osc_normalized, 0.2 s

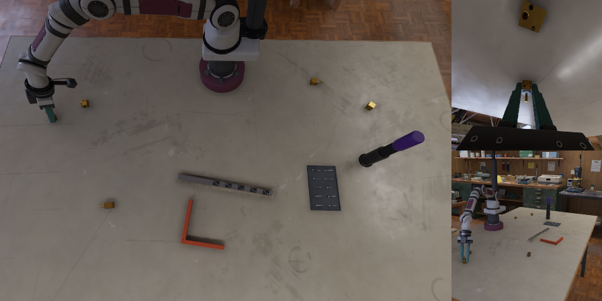R 196 -599 18, 19 -38 -91, 90 44 0, 20. Camera 559 9 781, -30 1 -95, -1 100 1

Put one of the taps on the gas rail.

[0.003, 0.010, 0.033, 0.000, 0.000, 0.007, 0.99]
